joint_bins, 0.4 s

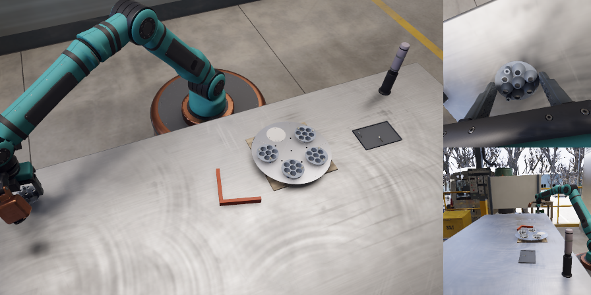R joints 36 30 74 0 76 -53, 774 -522 50, 0 0 -100, -29 96 0, 74. Base. Camera 1384 87 1046, -63 -1 -78, -2 100 0

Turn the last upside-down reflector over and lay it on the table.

112 111 155 128 117 187 160 128 128 128
